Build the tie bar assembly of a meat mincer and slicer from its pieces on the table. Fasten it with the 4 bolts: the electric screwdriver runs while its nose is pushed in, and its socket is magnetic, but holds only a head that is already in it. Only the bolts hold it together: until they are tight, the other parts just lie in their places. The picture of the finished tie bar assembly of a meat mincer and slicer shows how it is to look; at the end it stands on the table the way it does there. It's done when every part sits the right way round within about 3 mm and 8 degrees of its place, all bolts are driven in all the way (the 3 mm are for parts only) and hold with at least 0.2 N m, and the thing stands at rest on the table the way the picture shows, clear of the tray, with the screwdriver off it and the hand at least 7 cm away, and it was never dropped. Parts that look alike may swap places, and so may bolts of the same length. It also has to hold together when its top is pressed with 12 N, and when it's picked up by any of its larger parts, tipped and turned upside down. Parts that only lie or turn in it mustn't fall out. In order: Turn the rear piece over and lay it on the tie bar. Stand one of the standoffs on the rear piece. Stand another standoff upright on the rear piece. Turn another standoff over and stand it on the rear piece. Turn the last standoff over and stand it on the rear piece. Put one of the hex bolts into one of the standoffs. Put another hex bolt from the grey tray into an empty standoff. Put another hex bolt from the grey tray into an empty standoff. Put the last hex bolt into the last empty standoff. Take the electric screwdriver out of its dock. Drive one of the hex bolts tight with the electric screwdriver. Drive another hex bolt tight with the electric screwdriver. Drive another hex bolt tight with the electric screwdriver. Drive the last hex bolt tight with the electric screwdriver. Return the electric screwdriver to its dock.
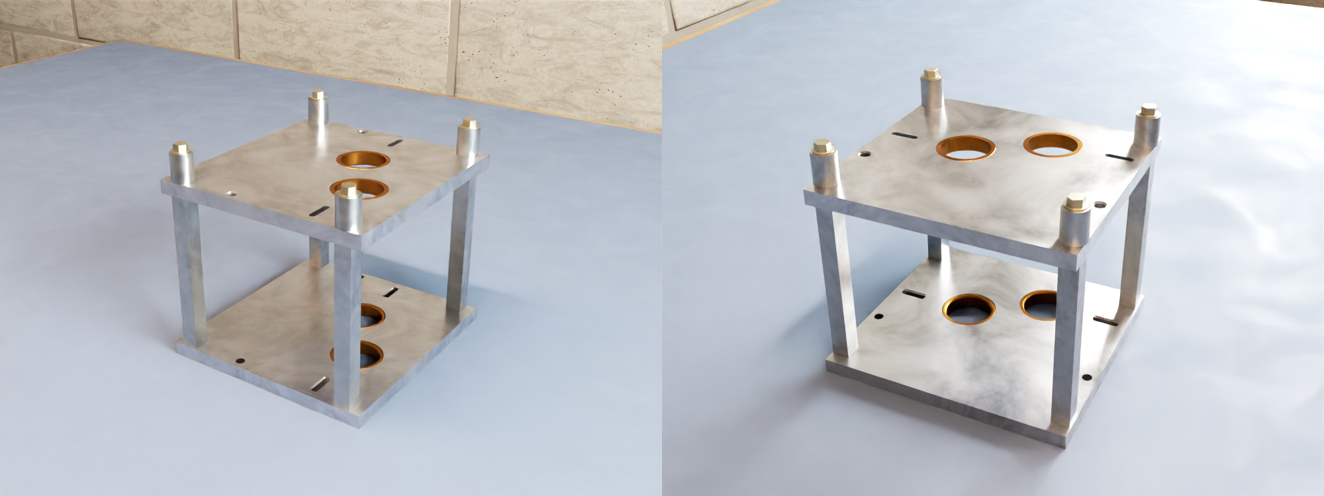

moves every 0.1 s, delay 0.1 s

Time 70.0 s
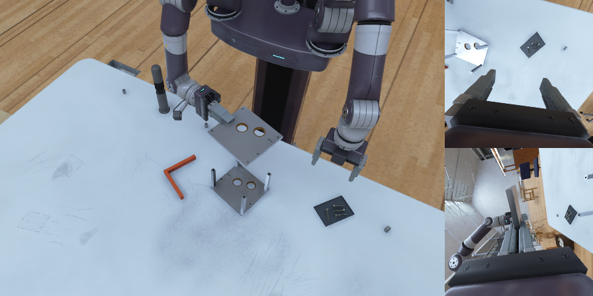C554 R505694410571501430500600501009e469627466 L573703377500600501587501451094e577597427

R499502501 L496499506499499500500
R499506501 L492500510499498499500
R499510502 L487501515498497499500
R499514503 L483502520498498499500
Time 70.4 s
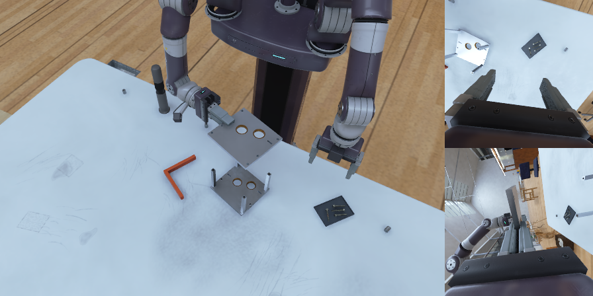C554 R504698410571501430500600501009e469630465 L570704380501600499589499454094e575595429

R498519503 L478504526497499499500
R498523503 L474507531497499499500
R498527503 L471509535497500499500
R498529503499501499500 L468511538497502500500
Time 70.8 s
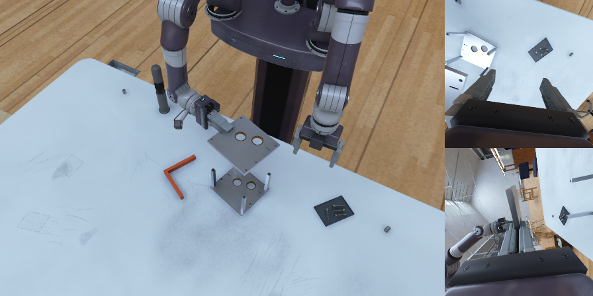C554 R504707411572501430500600501009e468637464 L561706390503600495589495455094e570593433

R498530503 L467511539498503501500
R499530503 L467511539498504502500
R500531503 L468512539498504503500
R500531503 L470513538499504504500
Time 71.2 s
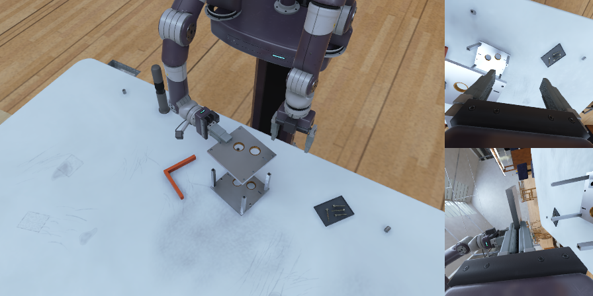C554 R503721411571501430500600501009e466651463 L547712406502600490587494451094e561592440

R500532503499501500500 L472514535499503504500
R500531502 L475513530499501504500
R500527502 L480511524500500504500
R501523502499501499500 L484509519500499504500
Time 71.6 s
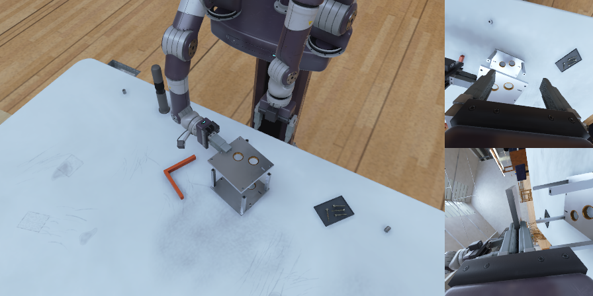C554 R503737412571501430500600501009e467669464 L535718420496599488586497449094e553596448

R500518501 L489508514500499503500
R500513501 L494505509500499503500
R500508501
R501503500 L500500502
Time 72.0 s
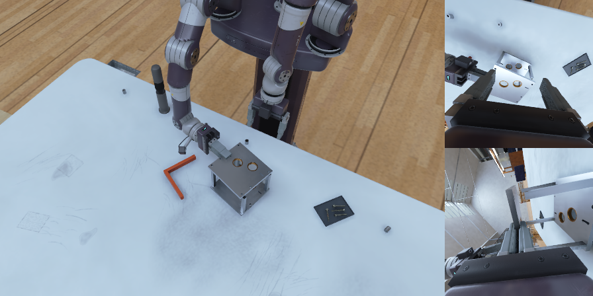C554 R503744412570501429500600501009e467676465 L531720424493599488587500451094e552598449

R501501501
hold
hold
hold
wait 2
